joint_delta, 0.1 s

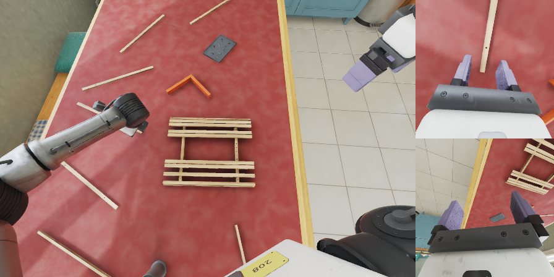R joints 23 124 -12 130 123 -80 27, 289 -427 360, 0 0 -100, 0 100 0, 94. L joints 80 20 -103 88 58 -82 114, 581 95 46, 31 25 -92, 63 -78 0, 50. Torso joints 355. Base. Head -26 69. Camera 210 -25 638, 32 -16 -93, -44 -90 0

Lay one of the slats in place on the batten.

R500500500500500500500500 L493497496495489504503500 B500500500
